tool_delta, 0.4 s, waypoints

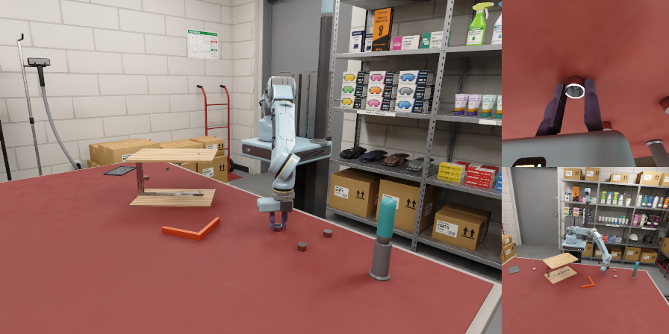R 100 433 930, 0 100 0, 98 0 22, 25. Base. Camera 450, 0 26 97, 100 -1 0

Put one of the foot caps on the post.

R505497469500500501496
